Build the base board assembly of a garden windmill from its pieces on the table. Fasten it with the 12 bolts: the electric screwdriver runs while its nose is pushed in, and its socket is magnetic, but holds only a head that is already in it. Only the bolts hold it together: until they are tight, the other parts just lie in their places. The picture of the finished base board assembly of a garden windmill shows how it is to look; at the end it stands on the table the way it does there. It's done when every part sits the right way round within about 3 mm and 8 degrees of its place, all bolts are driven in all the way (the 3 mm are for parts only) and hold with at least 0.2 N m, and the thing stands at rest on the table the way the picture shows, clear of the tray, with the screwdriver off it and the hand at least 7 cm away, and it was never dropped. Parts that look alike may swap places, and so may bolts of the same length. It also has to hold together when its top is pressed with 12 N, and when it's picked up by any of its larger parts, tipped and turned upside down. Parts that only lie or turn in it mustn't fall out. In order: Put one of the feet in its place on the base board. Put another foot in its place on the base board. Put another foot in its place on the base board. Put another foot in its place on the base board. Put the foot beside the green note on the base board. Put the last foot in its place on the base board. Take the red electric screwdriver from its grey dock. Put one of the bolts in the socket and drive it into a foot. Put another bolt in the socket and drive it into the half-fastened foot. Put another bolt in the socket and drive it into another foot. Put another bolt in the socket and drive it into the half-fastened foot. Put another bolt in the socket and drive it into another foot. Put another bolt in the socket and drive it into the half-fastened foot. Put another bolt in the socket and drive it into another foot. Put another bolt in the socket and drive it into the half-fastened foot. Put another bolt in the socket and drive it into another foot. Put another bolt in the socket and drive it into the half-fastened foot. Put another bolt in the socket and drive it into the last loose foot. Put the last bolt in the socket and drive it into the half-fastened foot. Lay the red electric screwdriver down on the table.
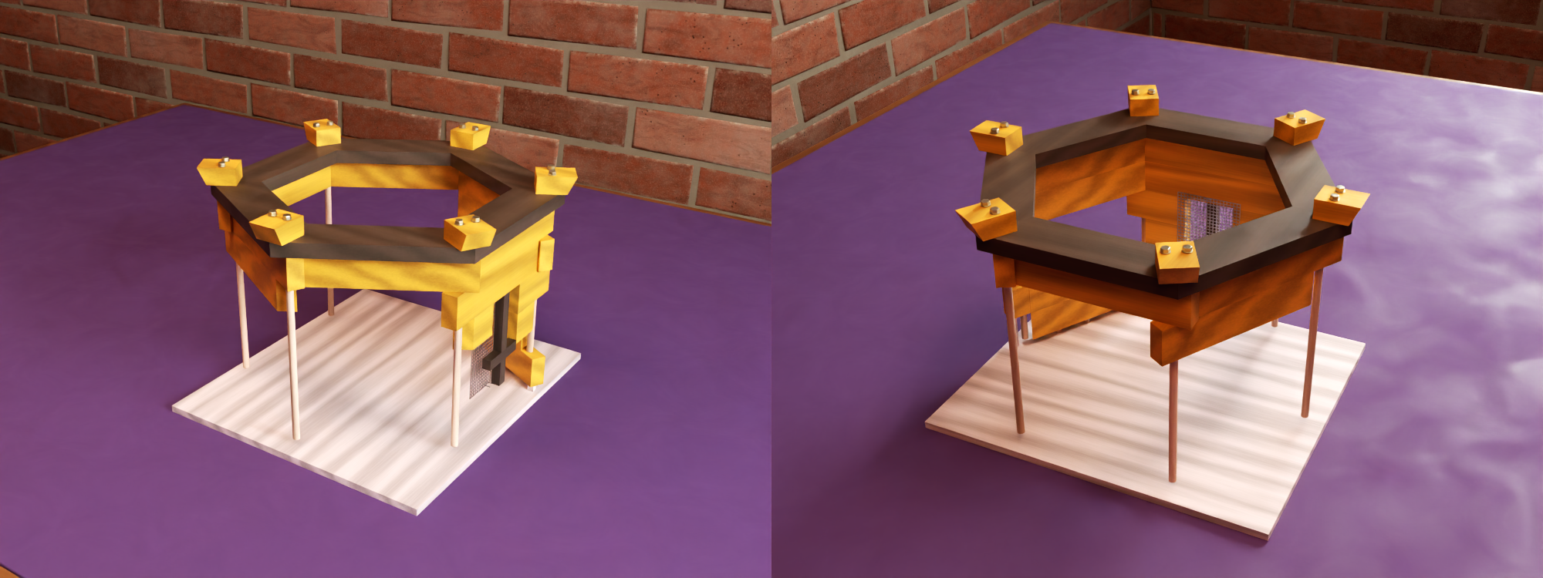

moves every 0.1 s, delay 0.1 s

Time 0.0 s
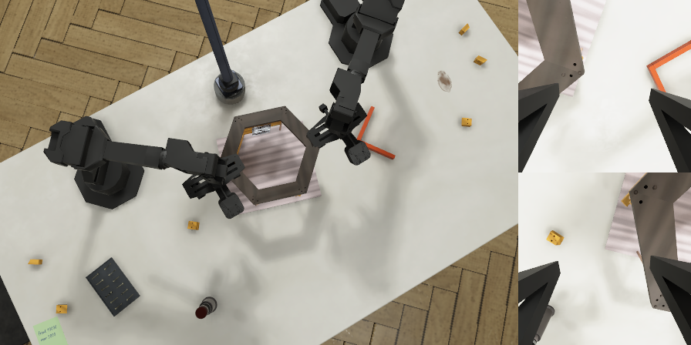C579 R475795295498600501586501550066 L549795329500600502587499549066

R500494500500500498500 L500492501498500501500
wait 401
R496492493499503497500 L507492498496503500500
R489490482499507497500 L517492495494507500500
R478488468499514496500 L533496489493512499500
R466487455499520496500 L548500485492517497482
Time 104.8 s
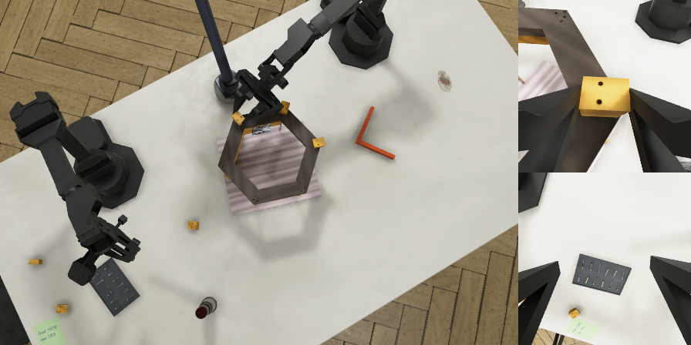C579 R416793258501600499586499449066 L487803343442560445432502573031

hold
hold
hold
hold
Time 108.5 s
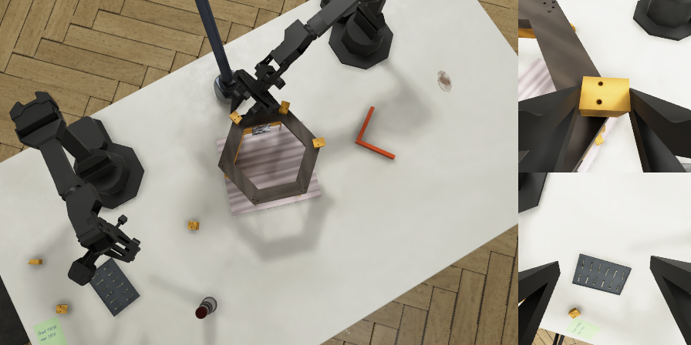C579 R416793258501600499586499449066 L485806345442560445432502574031

hold
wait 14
L498498501500500501514
L498497501499500501513
L497495501
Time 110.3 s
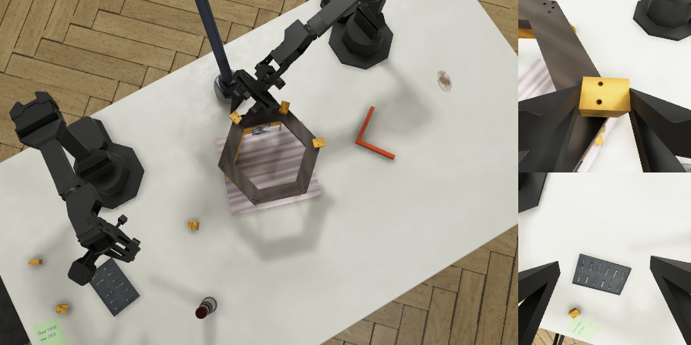C579 R416793258501600499586499449066 L485806345442560445432503574032

hold
L500491501
L505483506
L510475510498500502500
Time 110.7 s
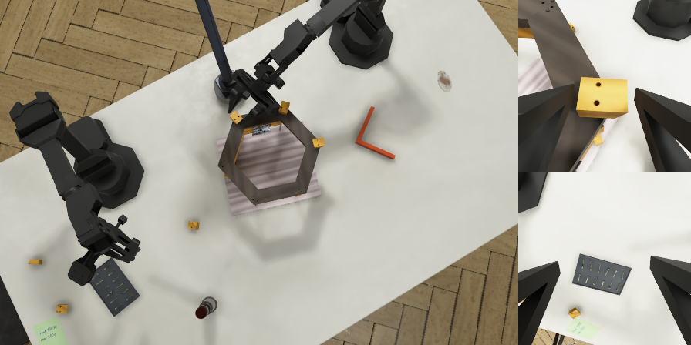C579 R416793258501600499586499449066 L484806345442560445432503574044

L514469514498500503500
L514467515
L512472513
L509478510
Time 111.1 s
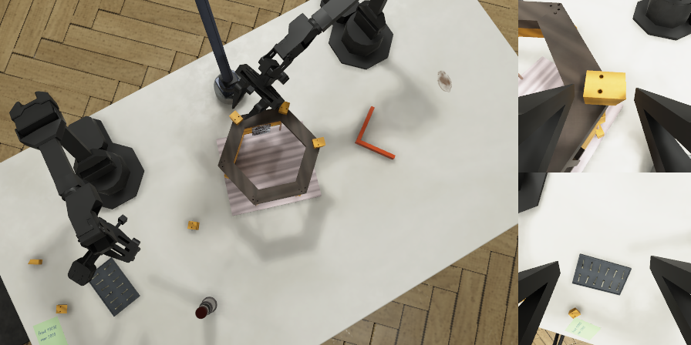C579 R416793258501600499586499449066 L488802348442560444432503573044

L506483507
hold
hold
hold
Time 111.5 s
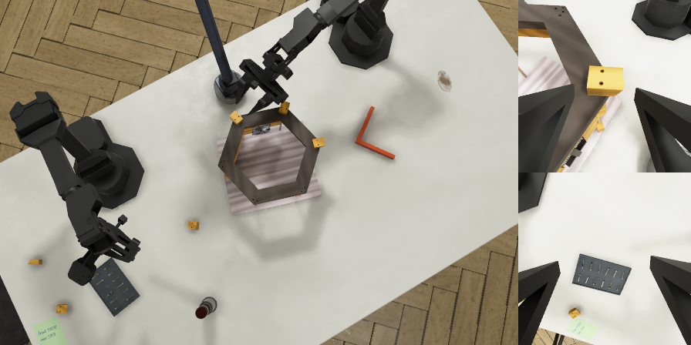C579 R416793258501600499586499449066 L490800350442560444432503573044

hold
L501486503
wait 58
R503498499499497500500 L503482500499499503500
R511500497499490501500 L510471498500496504500
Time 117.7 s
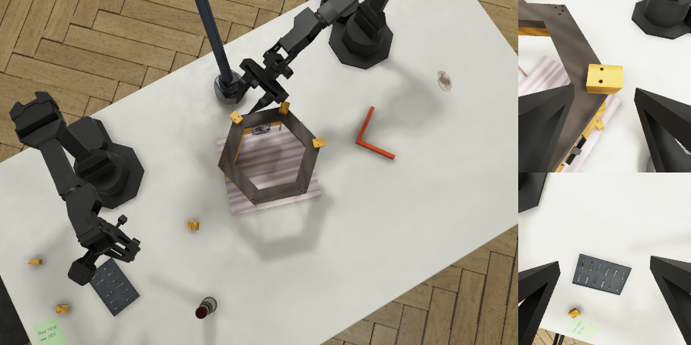C579 R416793258501600499586499449066 L490800350442560444432503573044

R522505495501479502500 L522462491502491505500
R532512492502467504500 L538458480505483507500
R539519491504459505482 L553463471509476509500
R542524493506454506500 L563471465512470510500
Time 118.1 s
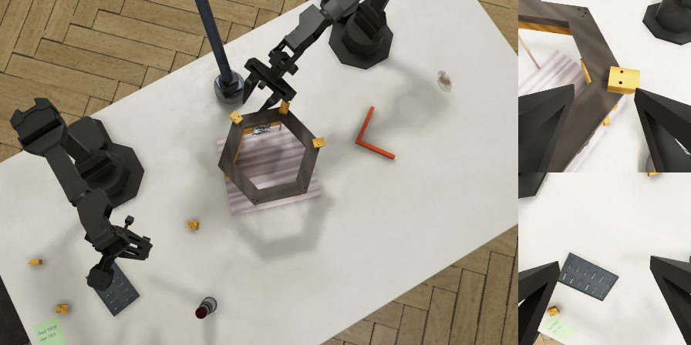C579 R423797257497600502596504472066 L497795347447562442425497566044

R544528497507453506500 L568476465514468510500
R544530502507452506500 L569477469514466510500
R544532506507452506500 L570478475514466511500
R544535509508452506500 L571478481513465512500
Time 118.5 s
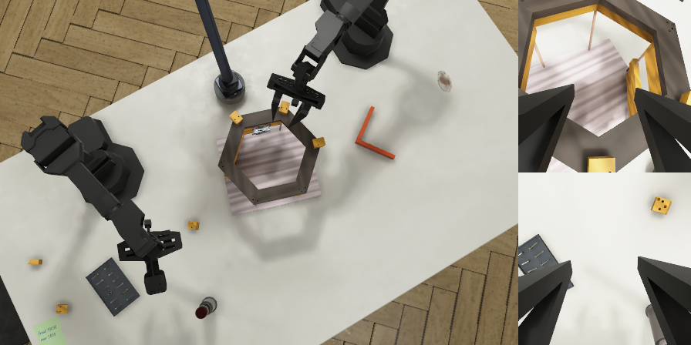C579 R436807257486599508596511527048 L518793336464570438407481532044

R544538511509452506500 L573479485512464512500
R544541513510452506500 L574480488512463513500
R542543516511452506500 L574481492512462513500
R539546520511454505500 L575483497511461513500
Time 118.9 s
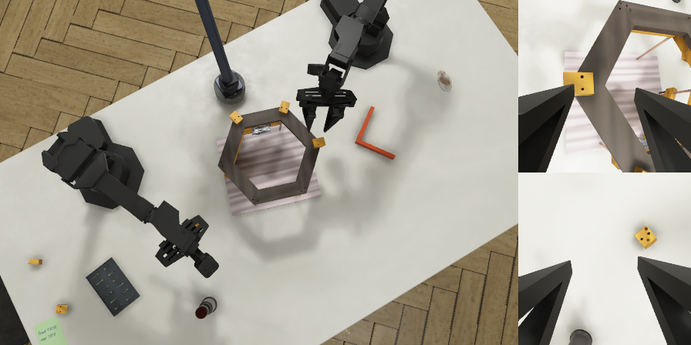C579 R449821261473596509565511575048 L542791331481578440406468488044

R532546522510458505500 L576485503511460513500
R523542522509465505500 L575486510510459514500
R513535519507473505500 L574486517510458514500
R505527513504483503500 L572486524509456514500
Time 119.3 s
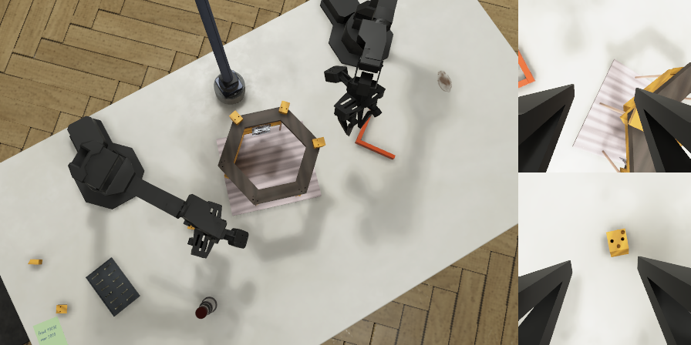C579 R458836268463593506524503597048 L566791331496586449428462442044

R501519506502491502500 L569488529510455514500
R500511502 L566492534510454514500
L563494538509453514500
L560495541509452514500
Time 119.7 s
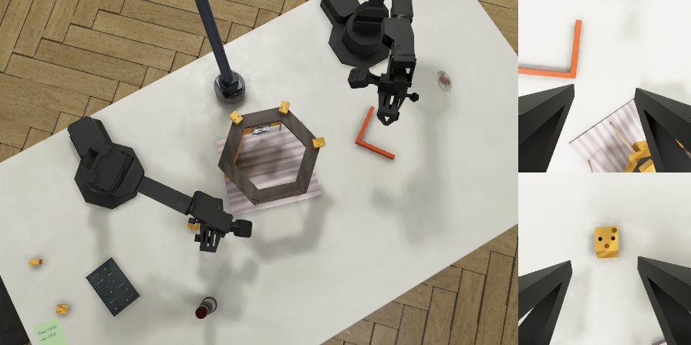C579 R459843271460591505513500599048 L589791340506593463473466410044

R500499500 L555496544509451514500
L549498547509451513500
L543499549508451512500
L536499551508453512500
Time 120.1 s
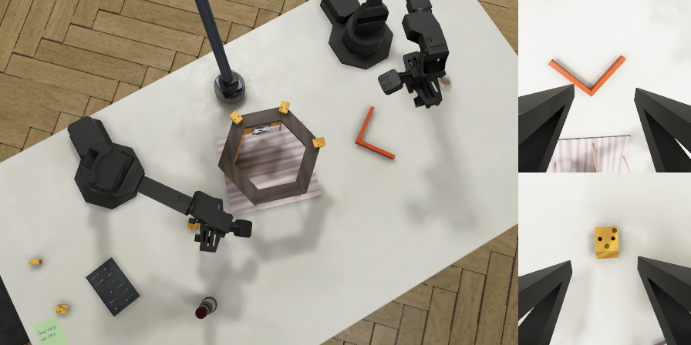C579 R459843271460591505513500599048 L607792353508597479531477408044

L530498550507455511500
L522498545506460510500
L515498538505467508500
L509497529503476506500
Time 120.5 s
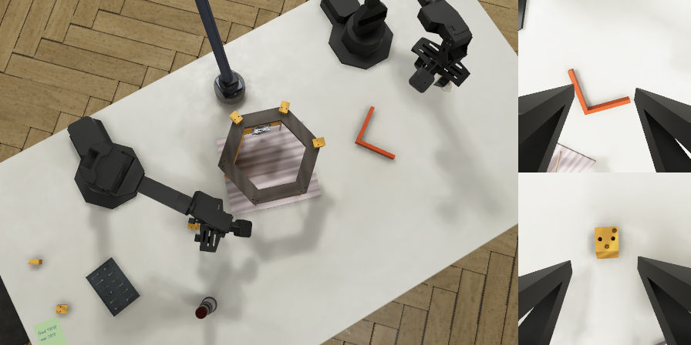C579 R459843271460591505513500599048 L617793368504600491574492433044

L505497520502484504500
L502496512
hold
hold
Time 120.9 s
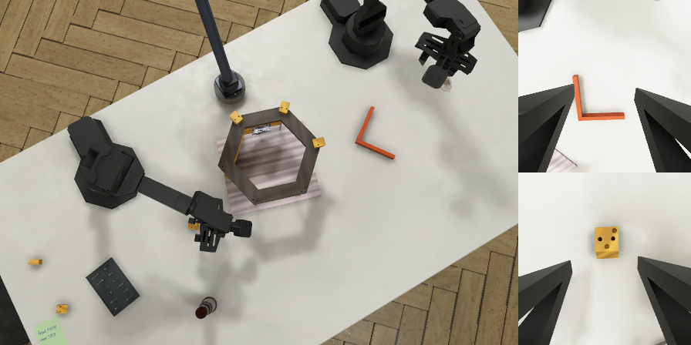C579 R459843271460591505513500599048 L620793374500600496585498447044

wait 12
R500500500
R497506499500501499500
R494514500501502499496
R491520500
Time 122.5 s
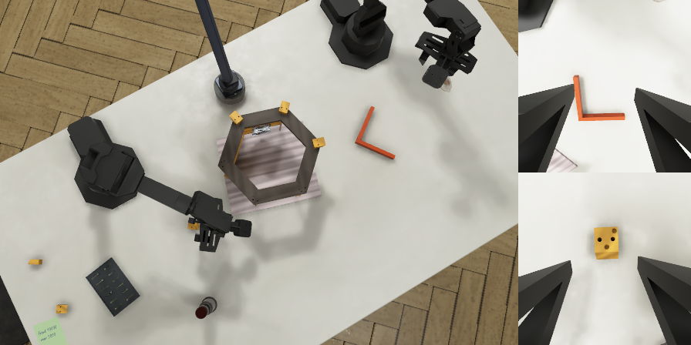C579 R458844271460592505513500599048 L620793374500600496585498448044

R489524500501503500495
R489524501
R490523502500502500496
R491518501500501499500
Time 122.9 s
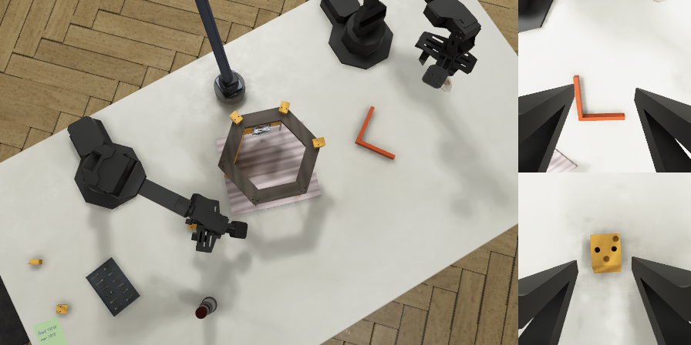C579 R455852271460591507515499599036 L620793374500600496585498448044

R493513500
hold
hold
hold
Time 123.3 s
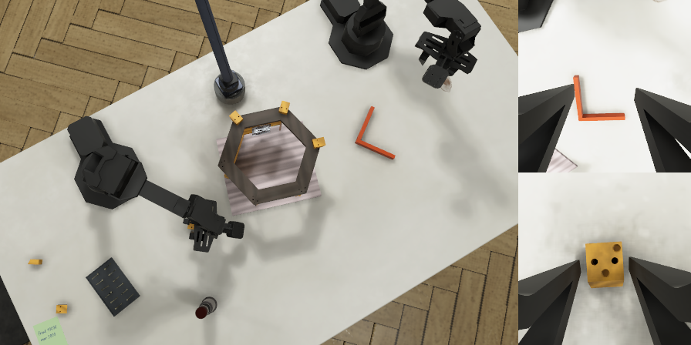C579 R453856272460591507516499599035 L620793374500600496585498448044

R499499499500500500465
hold
hold
hold
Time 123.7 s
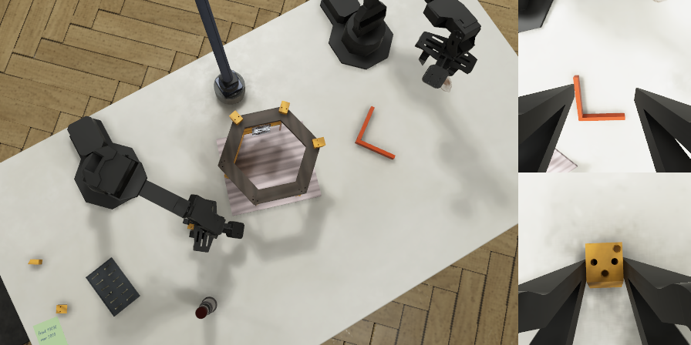C579 R453856272460591507516499599024 L620793374500600496585498448044

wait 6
R500495499
R503482498499500498500
R505471497499500497500
R507464496
R507465496
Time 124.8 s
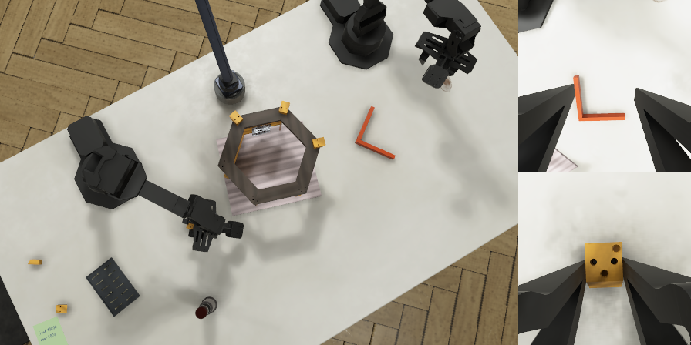C579 R452855272459591508516498599023 L620793374500600496585498448044

hold
R505483497
hold
hold
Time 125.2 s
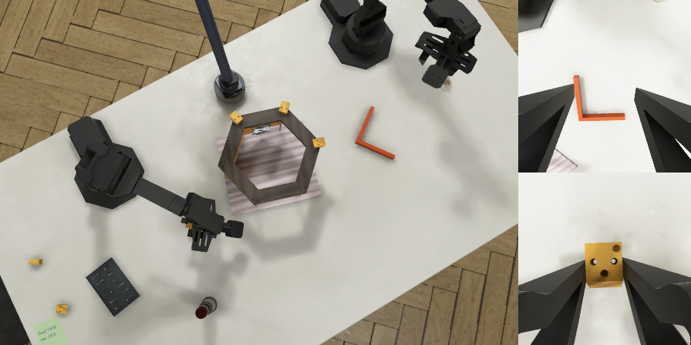C579 R453849272460591508515498599023 L620793374500600496585498448044

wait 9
R505486496
R504478495498499496500
R500471490498498496500
R488471479497494495500
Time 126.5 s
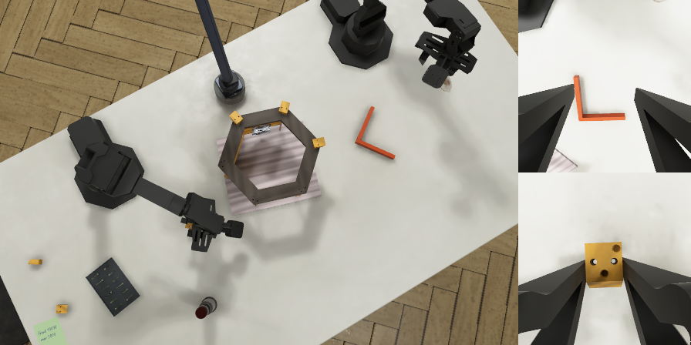C579 R452848272459591508515498599023 L620793374500600496585498448044

R476477467497491495500
R463487458497488496500
R457497457497486497500
R457504461497486497500
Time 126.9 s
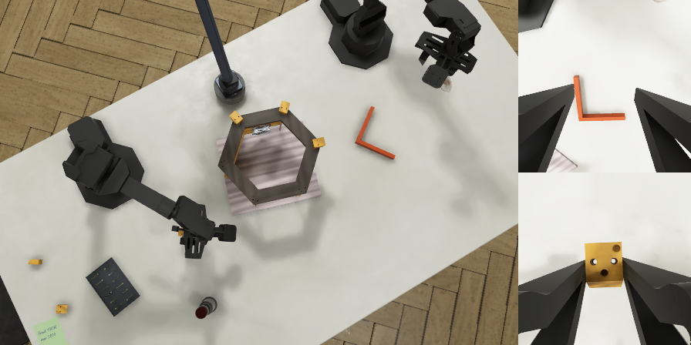C579 R446842264461592504505498600023 L620793374500600496585498448044

R463511469497487498500
R473519479498490499500
R483524488499494500500
R491523494
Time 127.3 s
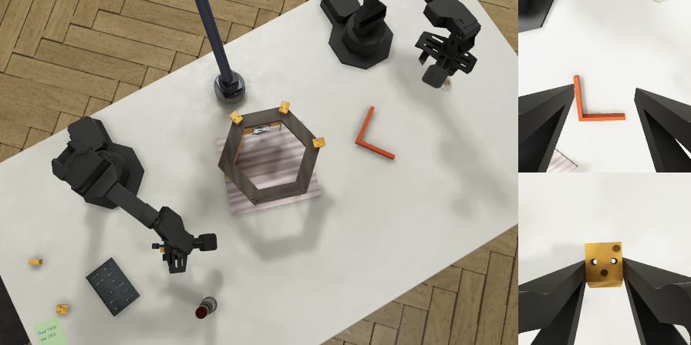C579 R434847254462592497491499600023 L620793374500600496585498448044

R495520497
R497514498
R498510498
R499508499
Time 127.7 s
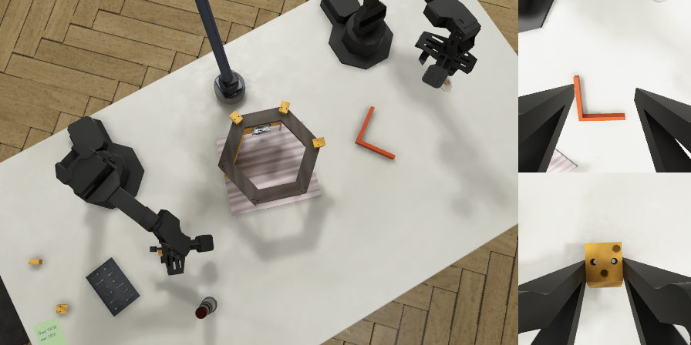C579 R431853253462592496488499599023 L620793374500600496585498448044

R499506499
hold
hold
hold
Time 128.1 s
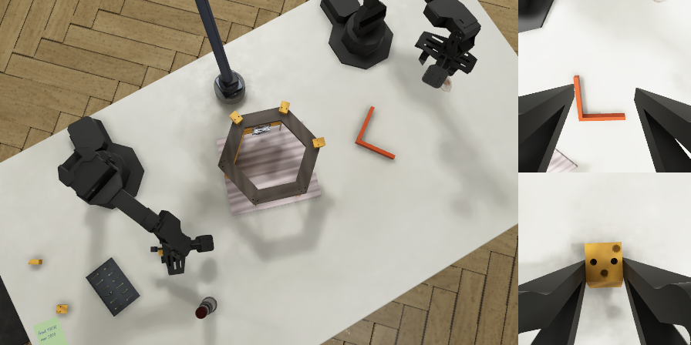C579 R431856253462592496488499599023 L620793374500600496585498448044

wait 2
R500499499499500500514
R501499499499500499513
R501498499
hold
